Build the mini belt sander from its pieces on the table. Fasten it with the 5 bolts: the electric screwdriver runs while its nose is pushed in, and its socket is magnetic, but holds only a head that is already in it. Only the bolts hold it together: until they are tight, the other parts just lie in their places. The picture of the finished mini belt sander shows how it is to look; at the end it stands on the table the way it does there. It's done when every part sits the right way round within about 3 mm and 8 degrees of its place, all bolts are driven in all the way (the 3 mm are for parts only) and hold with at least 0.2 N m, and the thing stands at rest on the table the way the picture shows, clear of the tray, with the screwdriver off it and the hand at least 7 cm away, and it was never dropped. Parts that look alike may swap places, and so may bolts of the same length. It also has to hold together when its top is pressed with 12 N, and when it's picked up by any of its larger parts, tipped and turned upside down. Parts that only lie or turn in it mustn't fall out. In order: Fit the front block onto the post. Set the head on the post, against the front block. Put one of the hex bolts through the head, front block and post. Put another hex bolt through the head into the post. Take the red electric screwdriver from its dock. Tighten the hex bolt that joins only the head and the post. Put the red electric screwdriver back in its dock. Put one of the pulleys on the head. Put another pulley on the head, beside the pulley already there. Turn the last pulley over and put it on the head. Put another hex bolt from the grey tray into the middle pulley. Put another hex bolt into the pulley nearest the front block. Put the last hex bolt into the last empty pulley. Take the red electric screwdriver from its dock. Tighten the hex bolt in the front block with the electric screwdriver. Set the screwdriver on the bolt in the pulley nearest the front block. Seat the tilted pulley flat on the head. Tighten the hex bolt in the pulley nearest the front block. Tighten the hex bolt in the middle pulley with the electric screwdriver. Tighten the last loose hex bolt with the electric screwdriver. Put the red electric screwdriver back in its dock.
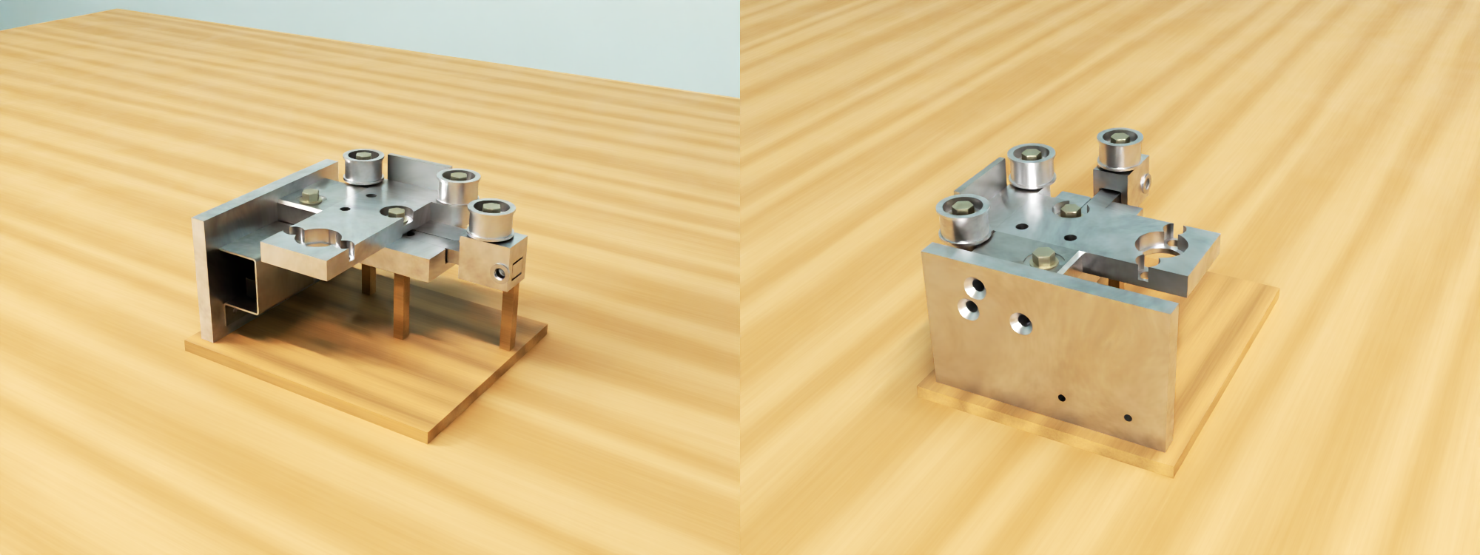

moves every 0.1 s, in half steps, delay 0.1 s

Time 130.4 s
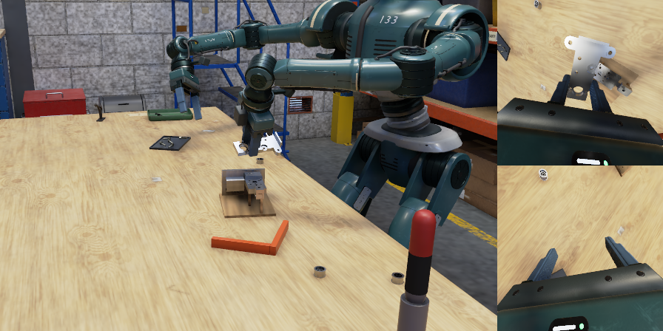C518 R461594663520587455465464414090e506541736 L502591569491589544533544417037e582540529

R440534584535508511500 L486522488460520497500
R440532584534508512500 L488522487462520496500
R436532585535510514500 L487524485460518497500
R436532585534510512500 L487526485460516497500
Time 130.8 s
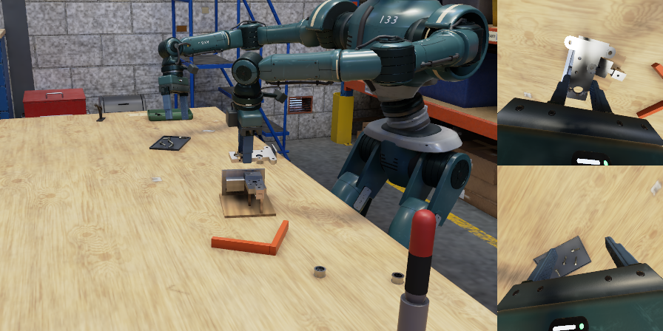C518 R447602683509598480460485410090e504541733 L499597566499599514520514403037e572535537

R444526576531508512500 L490528490472512499500
R453520564527506510500 L495530494486508498500
R466514542520504507500 L499526498494504499500
R477510527514504505500 L500518500
